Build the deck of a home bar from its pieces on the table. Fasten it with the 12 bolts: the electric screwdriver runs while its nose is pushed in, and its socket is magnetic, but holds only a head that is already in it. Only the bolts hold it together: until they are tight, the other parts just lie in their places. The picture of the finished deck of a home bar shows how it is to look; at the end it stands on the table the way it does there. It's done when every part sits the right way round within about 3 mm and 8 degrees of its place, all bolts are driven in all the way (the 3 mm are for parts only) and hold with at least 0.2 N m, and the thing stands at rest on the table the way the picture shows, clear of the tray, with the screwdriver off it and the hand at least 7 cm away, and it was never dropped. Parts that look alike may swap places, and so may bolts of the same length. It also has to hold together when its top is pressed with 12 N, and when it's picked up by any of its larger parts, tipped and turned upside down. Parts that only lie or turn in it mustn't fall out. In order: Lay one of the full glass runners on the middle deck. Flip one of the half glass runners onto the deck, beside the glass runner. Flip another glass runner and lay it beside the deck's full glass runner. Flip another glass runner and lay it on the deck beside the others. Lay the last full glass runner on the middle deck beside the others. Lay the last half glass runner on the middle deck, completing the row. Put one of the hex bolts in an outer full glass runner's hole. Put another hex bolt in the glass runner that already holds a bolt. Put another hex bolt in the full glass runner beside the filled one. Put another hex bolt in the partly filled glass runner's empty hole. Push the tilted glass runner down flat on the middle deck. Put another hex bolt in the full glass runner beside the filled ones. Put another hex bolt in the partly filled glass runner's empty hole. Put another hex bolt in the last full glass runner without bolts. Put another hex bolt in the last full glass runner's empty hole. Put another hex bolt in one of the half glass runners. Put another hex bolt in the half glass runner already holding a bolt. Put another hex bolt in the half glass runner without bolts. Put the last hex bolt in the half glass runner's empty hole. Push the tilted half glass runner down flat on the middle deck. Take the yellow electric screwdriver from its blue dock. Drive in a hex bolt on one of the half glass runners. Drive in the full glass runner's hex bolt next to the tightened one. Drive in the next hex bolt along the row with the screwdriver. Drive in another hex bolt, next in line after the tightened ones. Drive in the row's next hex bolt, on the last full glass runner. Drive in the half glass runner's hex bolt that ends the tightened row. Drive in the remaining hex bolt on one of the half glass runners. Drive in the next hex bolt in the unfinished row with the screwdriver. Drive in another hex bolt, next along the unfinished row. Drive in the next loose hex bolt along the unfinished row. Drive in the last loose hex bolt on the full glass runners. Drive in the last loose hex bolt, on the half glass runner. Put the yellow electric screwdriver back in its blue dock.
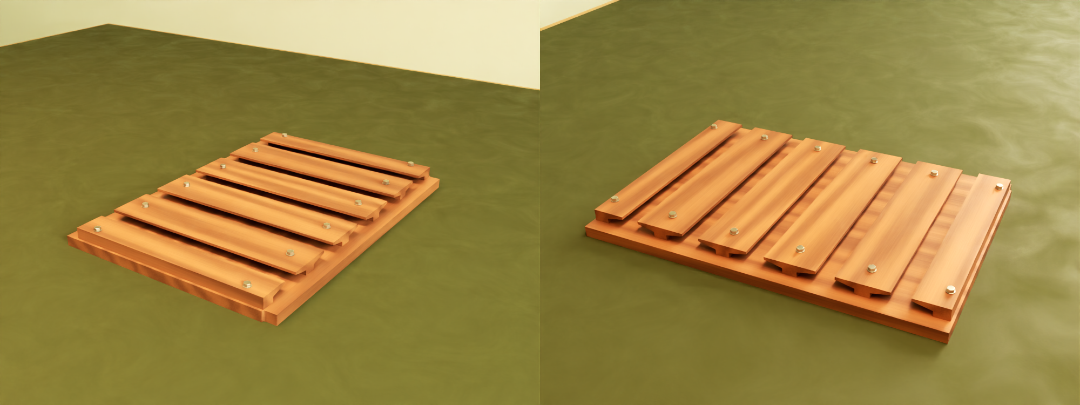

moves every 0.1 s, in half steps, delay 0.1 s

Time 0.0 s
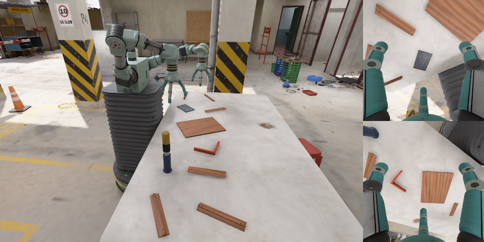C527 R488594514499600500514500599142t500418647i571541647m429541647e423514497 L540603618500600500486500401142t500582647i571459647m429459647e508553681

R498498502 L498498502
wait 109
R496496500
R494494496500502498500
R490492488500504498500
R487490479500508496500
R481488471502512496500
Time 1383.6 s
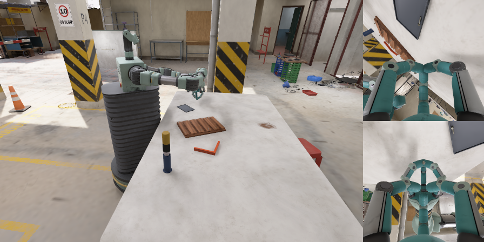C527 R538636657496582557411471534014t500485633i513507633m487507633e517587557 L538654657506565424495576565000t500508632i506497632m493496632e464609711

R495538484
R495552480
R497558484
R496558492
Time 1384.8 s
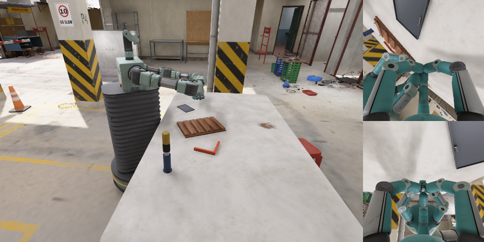C527 R538651656496582557411471534014t500485633i513507633m487507633e516596556 L538654657506565424495576565000t500508632i507497632m493496632e464609711

Ri500501500
hold
hold
hold
hold
R496498502
Ri500501500
R496498504
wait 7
Rt500501500i499500500m502499499
Rt500503498i496498497m505497497
Rt500505497i493496495m508496495
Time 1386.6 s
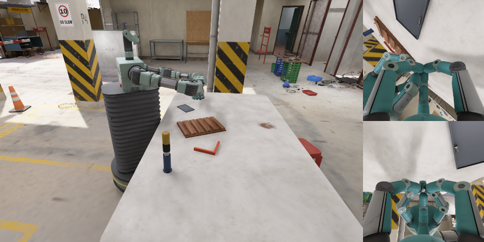C527 R538652656496582557411471535013t500485632i513507632m488507633e516596557 L538654657506565424495576565000t500508632i507497632m493497632e464609711

R498498502t500506496i491495494m509495494
Rt500505498
Ri495498498m504498498
Rm505498498
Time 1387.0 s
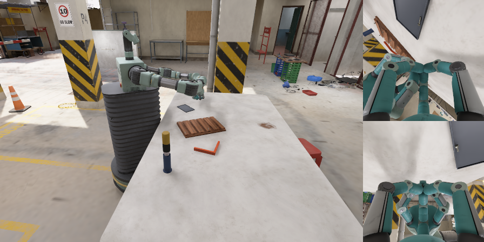C527 R538652656496582557411471534001t500490630i508504629m493503629e516596557 L538654657506565424495576565000t500508632i507497632m493496632e464609711

Rt500501500i497499499m503499499
Rt500499501i499500500m501500500 Li495502497m505502497
Lt500496497i494502496
Li493503496m506503496
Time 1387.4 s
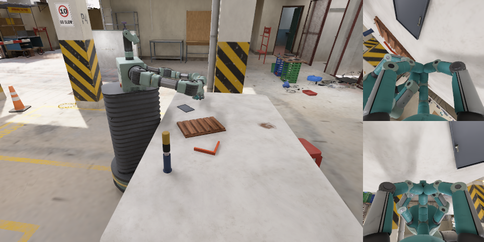C527 R538652656496582557411471534001t500490630i508504630m493503630e516596557 L538654657506565424495576565000t500508632i507497632m493496632e464609711

Rt500501501i498499500m502500500 Lt500495496i493503495m507503495
Lt500495497
Ri498499499m502500499
Rt500501500i497498498m503499498
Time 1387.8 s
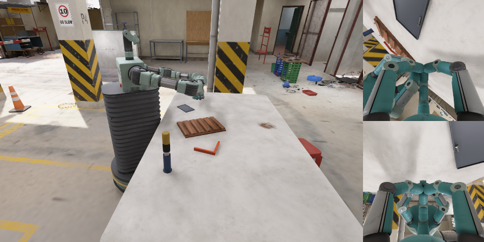C527 R538651656496582557411471535001t500491631i508504630m493503630e516596557 L538654657506565424495576565000t500508632i507497632m493497632e464609711

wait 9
Rt500501501
hold
hold
hold
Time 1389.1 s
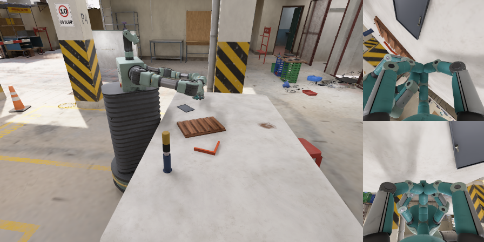C527 R538651656496582557411471535001t500491631i508504630m493503630e516596557 L538654657506565424495576565000t500508632i507497632m493497632e464609711

hold
hold
hold
Rt500500501m504499498
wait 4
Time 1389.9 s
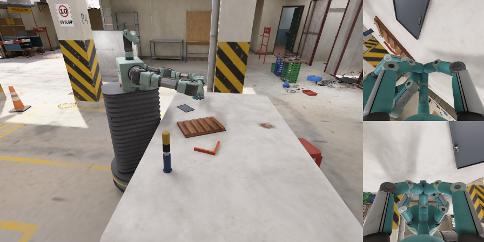C527 R538651656496582557411471535001t500491631i508504630m494503631e516596557 L538654657506565424495576565000t500508632i507497632m493497632e464609711

hold
hold
Ri496497497
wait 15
Lt500496497i494502496m506502496
Lt500499499i498501499m502501499
Lt500501500i501500500m499500500
Rm504500497 Lt500502500i502499500m498499500
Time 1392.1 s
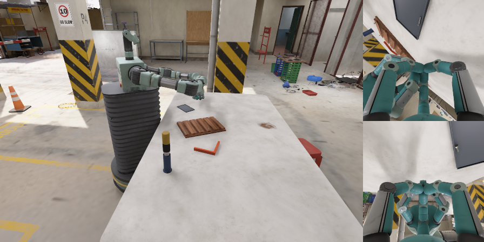C527 R538651656496582557411471535001t500491632i508504630m494503631e516596557 L538654657506565424495576565000t500509632i507497632m493497632e464609711

Lt500502500i503498500m497498500
hold
Lt500501500
Lm499498501
